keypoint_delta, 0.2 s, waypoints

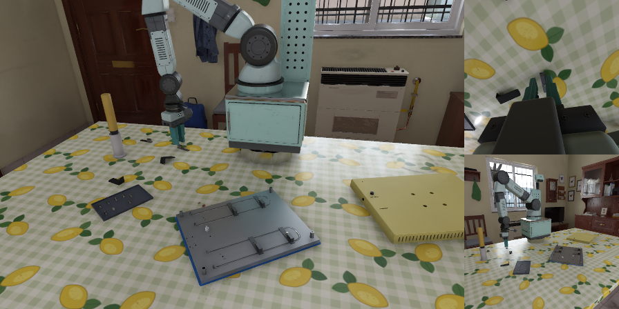R -224 486 1060, 0 100 -1, 59 0 81, 20. Camera 1282, -2 46 89, 100 4 0

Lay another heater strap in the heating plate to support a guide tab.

R501509501
